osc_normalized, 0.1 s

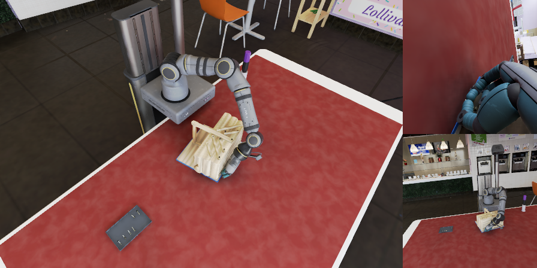R 494 -128 -1, -43 -8 -90, 20 -98 0, 0, tips 15 34 89, 16 46 90, 5 37 56. Base. Camera 759 -592 946, -40 46 -79, 74 67 1

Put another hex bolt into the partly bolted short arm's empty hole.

[0.000, 0.000, 0.000, 0.000, 0.000, 0.000, 1.00, 0.000, 0.000, 0.000, 0.000, 0.000, 0.000, 0.000, 0.000, 0.000, 0.000, 0.000, 0.000]
